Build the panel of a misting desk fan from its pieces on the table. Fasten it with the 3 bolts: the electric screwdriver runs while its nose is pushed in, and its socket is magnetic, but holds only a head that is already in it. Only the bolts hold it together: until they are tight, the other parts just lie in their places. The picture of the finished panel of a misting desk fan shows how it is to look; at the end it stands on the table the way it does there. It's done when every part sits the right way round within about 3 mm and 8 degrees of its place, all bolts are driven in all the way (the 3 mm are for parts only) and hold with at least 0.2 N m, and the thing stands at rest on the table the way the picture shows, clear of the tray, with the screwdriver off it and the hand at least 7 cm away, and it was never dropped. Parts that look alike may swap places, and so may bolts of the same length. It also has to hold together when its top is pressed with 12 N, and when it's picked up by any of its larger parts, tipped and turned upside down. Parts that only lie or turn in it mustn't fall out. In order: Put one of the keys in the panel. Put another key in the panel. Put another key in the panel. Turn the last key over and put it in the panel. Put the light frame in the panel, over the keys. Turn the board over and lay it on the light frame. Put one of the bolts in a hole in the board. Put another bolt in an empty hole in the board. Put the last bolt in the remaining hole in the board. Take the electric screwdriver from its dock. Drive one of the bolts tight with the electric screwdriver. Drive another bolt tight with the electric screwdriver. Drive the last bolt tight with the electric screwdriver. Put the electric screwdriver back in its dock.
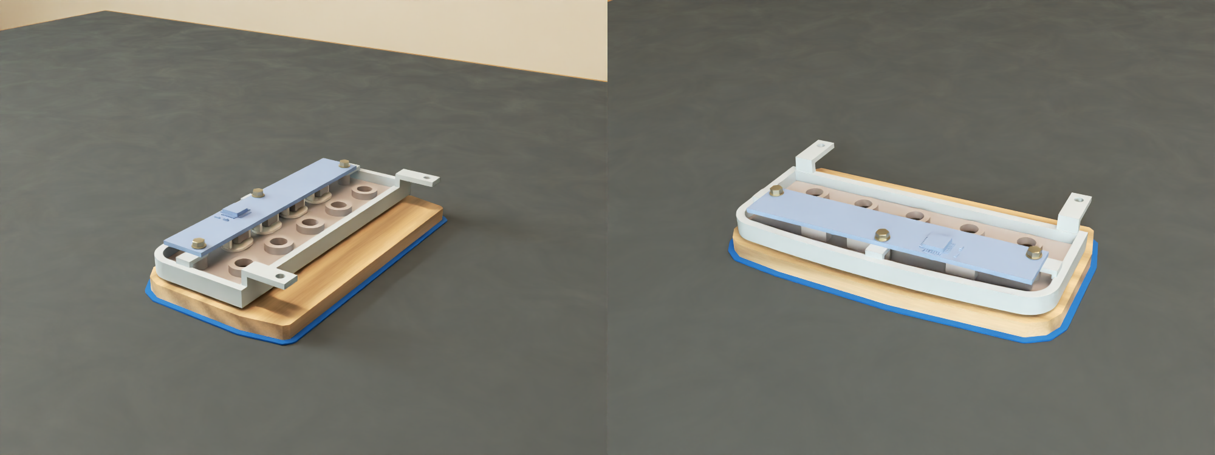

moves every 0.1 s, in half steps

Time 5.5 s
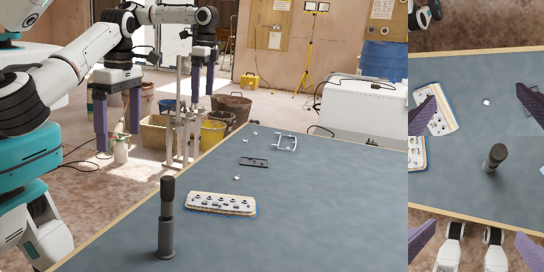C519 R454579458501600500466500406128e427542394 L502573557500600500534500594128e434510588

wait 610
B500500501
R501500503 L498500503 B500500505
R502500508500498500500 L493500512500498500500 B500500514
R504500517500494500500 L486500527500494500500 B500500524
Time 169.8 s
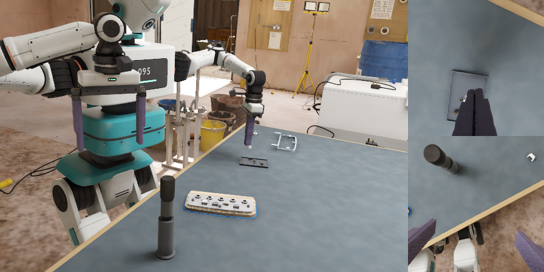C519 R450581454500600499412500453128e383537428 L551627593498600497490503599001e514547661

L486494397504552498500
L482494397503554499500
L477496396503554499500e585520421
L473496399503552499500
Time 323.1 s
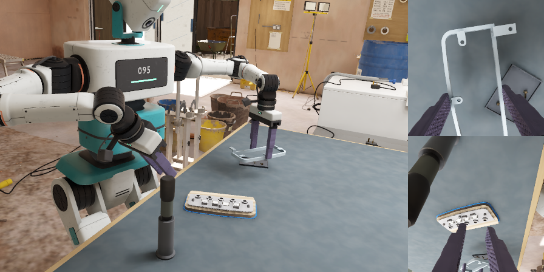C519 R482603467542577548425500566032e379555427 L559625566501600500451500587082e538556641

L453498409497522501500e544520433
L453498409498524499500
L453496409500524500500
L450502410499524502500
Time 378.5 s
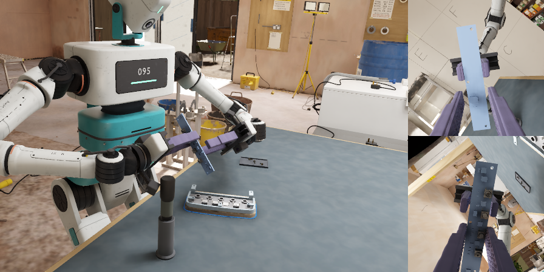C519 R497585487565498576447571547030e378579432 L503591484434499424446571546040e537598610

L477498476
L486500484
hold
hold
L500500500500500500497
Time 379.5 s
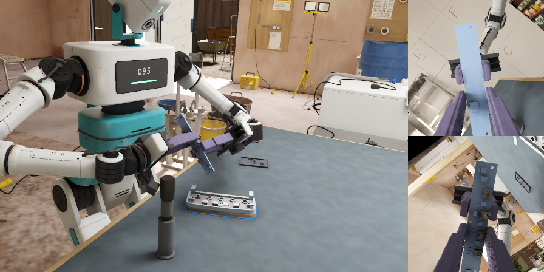C519 R497585487565498576447571547030e378579432 L500591482434499425446571546033e537599607

L500500500500500500497
hold
L500500500500500500497
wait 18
R500500500500500500509
hold
hold
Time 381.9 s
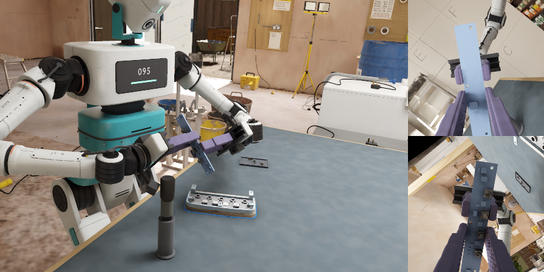C519 R497585487565498576447571547030e378579432 L500591482434499425446571546031e537599607

hold
hold
hold
R497502498
R484502483
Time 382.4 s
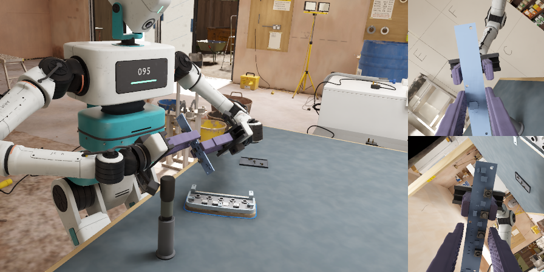C519 R497585487565498576447571547039e378579432 L500591482434499425446571546031e537599607

R472500466
R457500448
R447500437 L503500502501500498500
R449498435 L513504513505500496500
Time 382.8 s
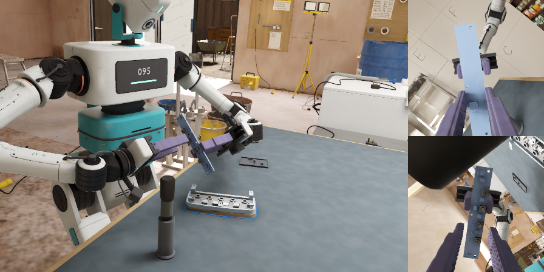C519 R488585476565499576447571547039e370574433 L501591482434500425446571546031e538599607

R457498440 L524512522509500489500e520468522
R467500454 L526526519520500475500
R480500468 L524538510533502462500
R491500485 L525544509541502457500
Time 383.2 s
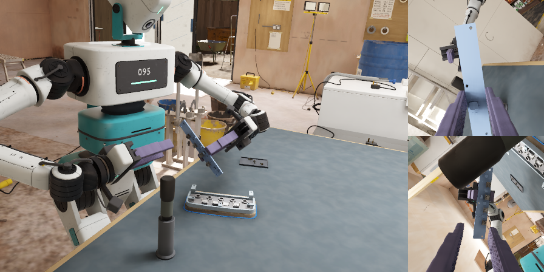C519 R481585466565499576447571547039e366571434 L506596485436523427459571557031e544588610

L528548508542502455500
R500500500 L527548510543502454500
L528546512543504454500
L529544513542504455500
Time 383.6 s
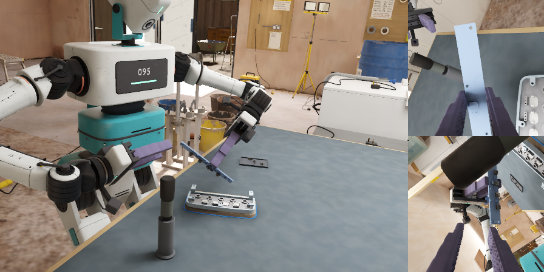C519 R481585465565498576447571547039e366571434 L512607488450564442484559579031e552573601

L532542513544504456500
L532540513545506455500
L532538513545506455500
L533540516544506456500
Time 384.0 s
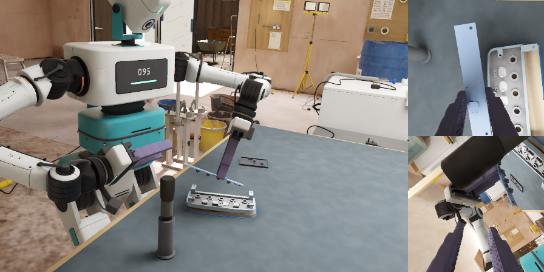C519 R481585465565498576447571547039e366571434 L519616491475592470503531595031e553563583

L532544517541506460500
L527554514534506467500
L521558508525504475500
L511550505513502487500
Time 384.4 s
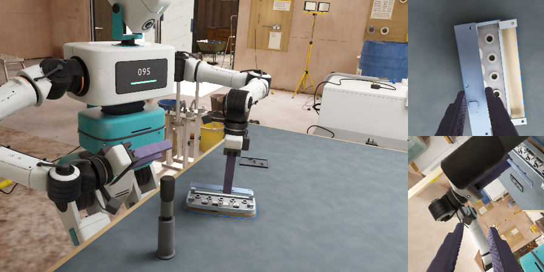C519 R481585465565498576447571547039e366571434 L525628493499600497511503599031e550560567

L503534502
L500518500500500500500
hold
hold
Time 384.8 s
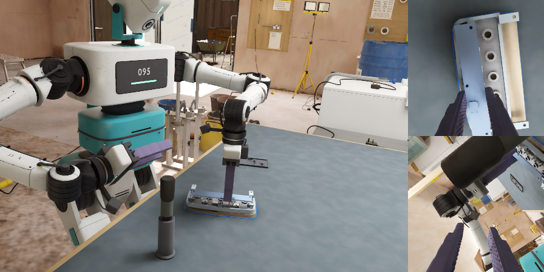C519 R481585465565498576447571547039e366571434 L525632494501600499512501599031e549562566

hold
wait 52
L500502500
L500512500
L498522499497500501500
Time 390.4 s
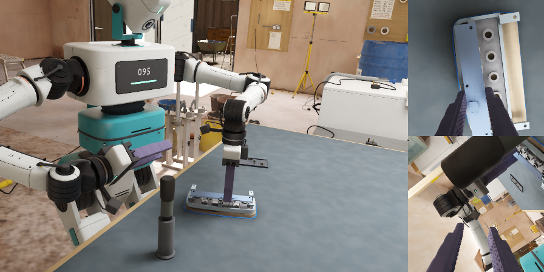C519 R481585465565498576447571547039e366571434 L525633494500600499512501599031e549562566

L498524499
L499518502
L499510502
hold
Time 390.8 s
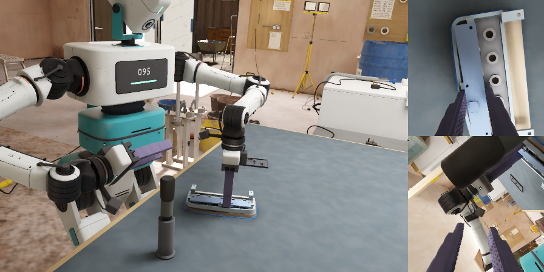C519 R481585465565498576447571547039e366571434 L525637494500600497512503599031e549564566

L500502500
hold
hold
hold
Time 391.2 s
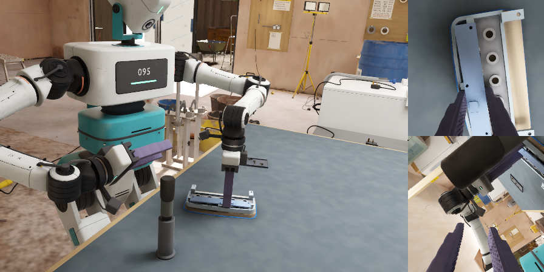C519 R481585465565498576447571547039e366571434 L525637494500600497512503599031e549564566

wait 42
L500500500500500500503
hold
hold
hold
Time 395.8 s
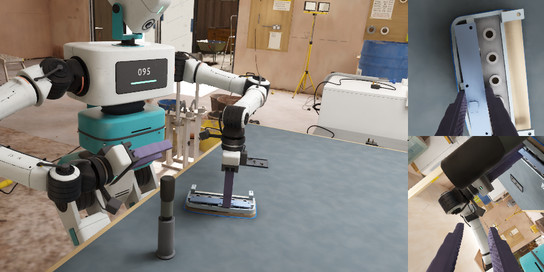C519 R481585465565498576447571547039e366571434 L525637494500600497512503599031e549564566

hold
hold
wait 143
L500496500
L500478500
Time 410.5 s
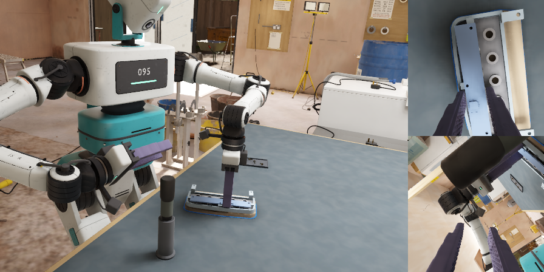C519 R481585465565498576447571547039e366571434 L525636494500600497512503599034e549564566

L501460506500498500482
L508448529502496501500
L517448553504494500500
L522468578504490500500e520476567
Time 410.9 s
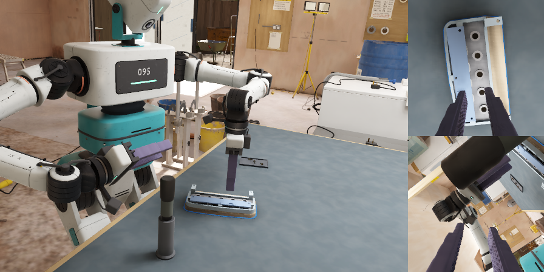C519 R481585465565498576447571547039e366571434 L528626502500600498508502600019e552559572

L525492593506488501500
L527502601506488501500
L524506605506486501500
L524506602506486501500
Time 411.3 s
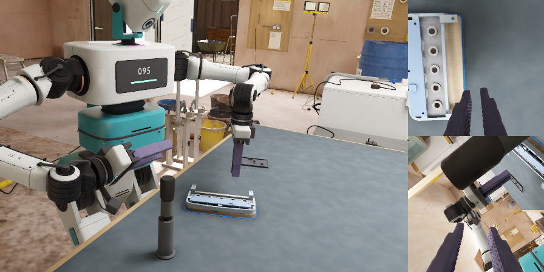C519 R481585465565498576447571547039e366571434 L533626524499600502498498600016e555558593

L525506600508488503500
L527504601508488503500
L528504602506486501500
L529502601506486501500
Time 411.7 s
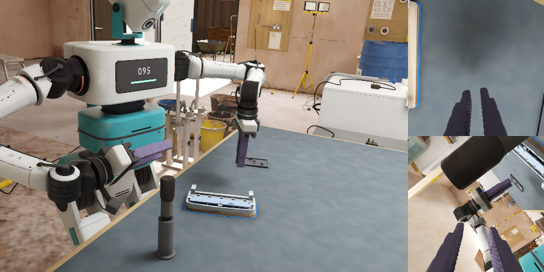C519 R481585465565498576447571547039e366571434 L539627547498600505487494599016e552557615

L529502601506488501500
L528504600507488500500
L528506600507486500500
L528504600507486500500
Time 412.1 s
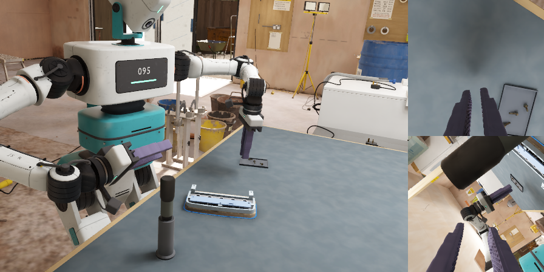C519 R481585465565498576447571547039e366571434 L545628569497600509478490597016e543555635

L527504601507488500500
L525504600507488500500
L525510593507488500500
L522524575506490499500
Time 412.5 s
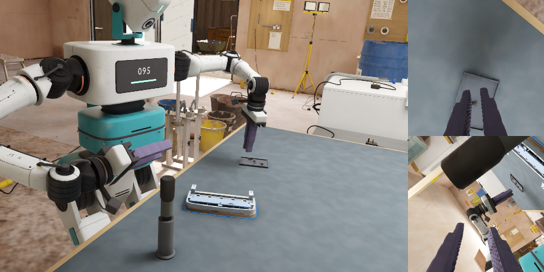C519 R480585465565498576447571547039e366571434 L551630590496599513469486594016e530552650

L514534553504492500500
L507534526
L503530507
L502516501
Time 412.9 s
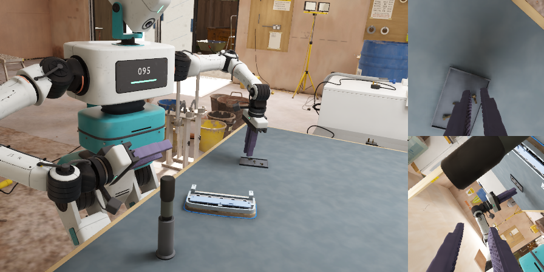C519 R481585465565498576447571547039e366571434 L552637595495599515467485593016e528551652

L500504500
hold
hold
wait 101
L500500500501496498500
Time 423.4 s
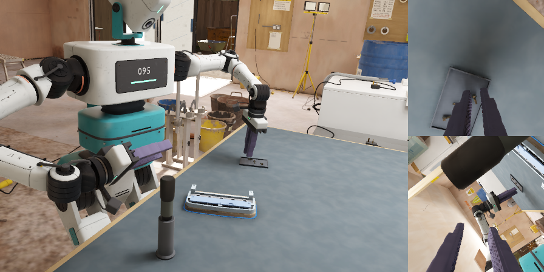C519 R481585465565498576447571547039e366571434 L552637595495599515467485593016e528551652

L503498499499486497500
L503498499500476496500
L503498499501462494500
L504496498500452493500
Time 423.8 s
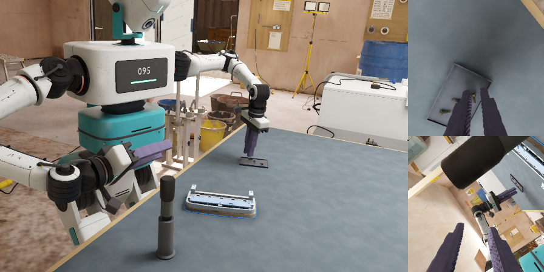C519 R481585465565498576447571547039e366571434 L553637595496599514450485585016e528551652

L504496498501444491500e495506504
Re501496498 L503496499501442491500
L503496499501442491500e496502502
L503496499500442493500
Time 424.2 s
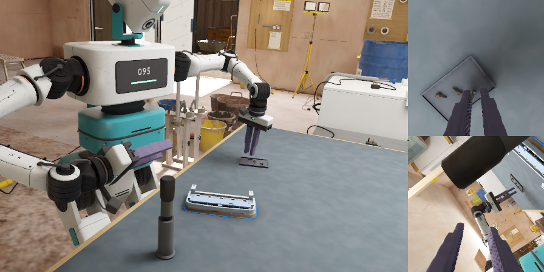C519 R481585465565498576447571546039e366571434 L554636595497599513417490556016e527552653

L502496497500442493500
L502494497501440491500
L501496498501440491500
L503498499500442493500
